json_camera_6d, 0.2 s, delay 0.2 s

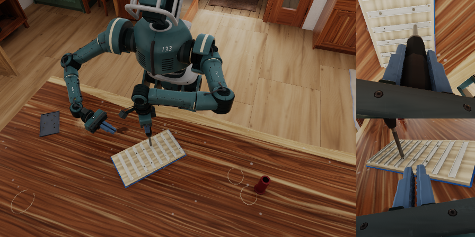R -309 58 1201, 87 47 -15, -47 70 -54, 5. L -136 37 1102, 1 60 80, -20 -78 59, 28. Base. Camera 1072, -1 -61 -80
{"right": {"position": [-0.309, 0.058, 1.201], "rotation": [0.146, -0.538, -0.830, -0.473, 0.699, -0.536], "gripper": 0.005}, "left": {"position": [-0.136, 0.037, 1.102], "rotation": [-0.980, 0.164, -0.115, -0.200, -0.782, 0.591], "gripper": 0.028}, "base": [0.000, 0.000, 0.000]}

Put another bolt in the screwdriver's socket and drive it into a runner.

{"right": {"position": [-0.309, 0.058, 1.201], "rotation": [0.147, -0.537, -0.831, -0.475, 0.699, -0.535], "gripper": 0.008}, "left": {"position": [-0.136, 0.039, 1.103], "rotation": [-0.980, 0.164, -0.115, -0.200, -0.777, 0.597], "gripper": 0.000}, "base": [0.000, 0.000, 0.000]}
